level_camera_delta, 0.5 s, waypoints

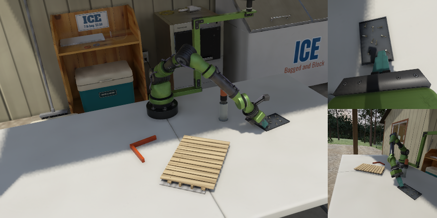R 408 841 1291, 57 77 30, 47 0 -88, 0. Camera 1622, -4 49 87, 100 8 0

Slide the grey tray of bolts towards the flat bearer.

R468505472500500501500
